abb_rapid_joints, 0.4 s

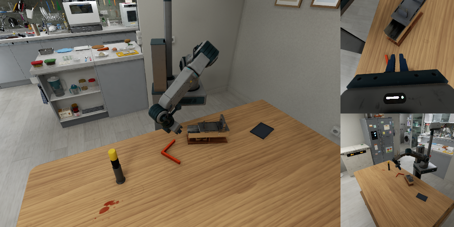R joints 81 58 -46 93 -134 -87 -5, -51 -432 168, 43 39 -81, 64 -77 -2, 11. Torso joints 580. Base. Camera -116 -1154 811, 3 81 -59, 100 -4 -2
MoveAbsJ [81.5,58.3,-46.1,93.2,-134.4,-87.1,-5.0], vmax, fine, tool0;
g_MoveTo 11.1;
Set_torso [580.3];
Set_base [0.0,0.0,0.0];

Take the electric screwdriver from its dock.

MoveAbsJ [81.5,58.3,-46.2,93.4,-134.2,-87.0,-4.8], vmax, fine, tool0;
Set_base [-100.9,3.8,-4.2];
